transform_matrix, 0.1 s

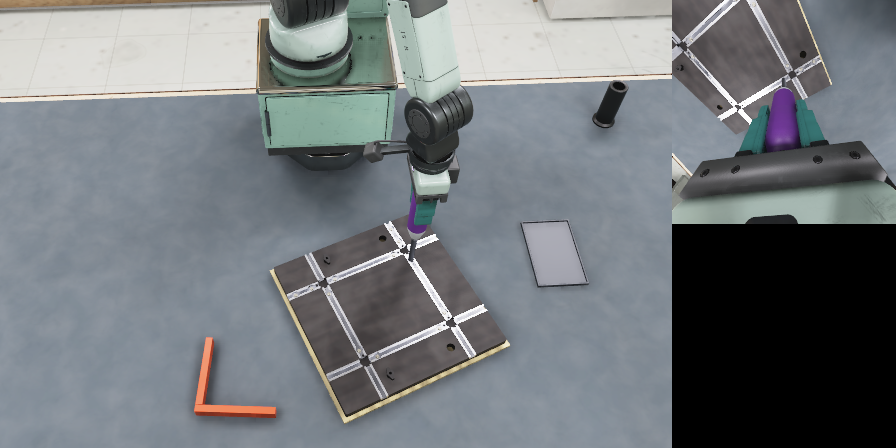R 336 147 181, 0 0 -100, -100 -4 0, 34. Camera 1001 -31 1071, -58 3 -81, 5 100 0
matrix: 0.039 -0.999 -0.002 0.336 -0.999 -0.039 -0.005 0.147 0.005 0.002 -1.000 0.181; gripper: 0.034

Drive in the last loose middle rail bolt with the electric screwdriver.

matrix: 0.039 -0.999 0.000 0.336 -0.999 -0.039 -0.002 0.147 0.002 0.000 -1.000 0.177; gripper: 0.025
